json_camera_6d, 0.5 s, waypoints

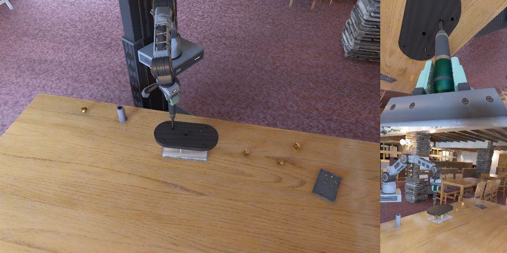R -77 -121 1199, 15 58 80, -58 -60 55, 30. Base. Camera 1088, 1 -68 -73
{"arm": {"position": [-0.077, -0.121, 1.199], "rotation": [-0.801, 0.547, -0.244, -0.579, -0.604, 0.548], "gripper": 0.030}, "base": [0.000, 0.000, 0.000]}

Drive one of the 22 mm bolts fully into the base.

{"arm": {"position": [-0.077, -0.119, 1.203], "rotation": [-0.799, 0.549, -0.246, -0.582, -0.601, 0.547], "gripper": 0.001}, "base": [0.000, 0.000, -0.001]}
